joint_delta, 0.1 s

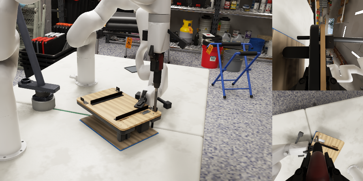R joints 28 11 8 94 -7 75 50, 505 -34 285, 5 -7 -100, -21 -98 6, 34. L joints 8 40 7 122 94 83 -72, 448 -19 83, -14 -99 -2, -1 -2 100, 24. Camera 670 -1010 610, -22 89 -40, 96 26 5

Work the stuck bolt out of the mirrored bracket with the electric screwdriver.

R498510499487503508496468 L509493500509506479501476
